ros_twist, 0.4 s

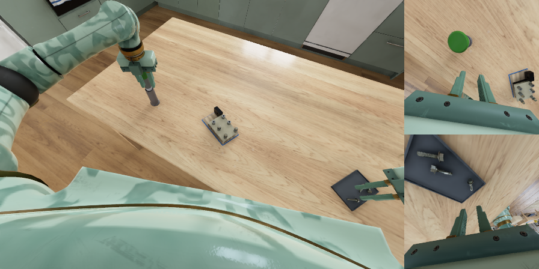R 278 -514 73, -15 53 -84, -99 -10 11, 23. L 510 301 191, 0 0 -100, 19 -98 0, 29. Base. Camera 125 12 601, 45 9 -89, 19 -98 0

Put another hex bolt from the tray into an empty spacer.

right_twist: {linear: {x: -0.025, y: -0.066, z: -0.072}, angular: {x: -0.01, y: 0.02, z: -0.10}}
right_gripper: {position: 0.023}
left_twist: {linear: {x: 0.000, y: 0.000, z: 0.000}, angular: {x: 0.00, y: 0.00, z: 0.00}}
left_gripper: {position: 0.029}
cmd_vel: {linear: {x: 0.000, y: 0.000}, angular: {z: 0.000}}
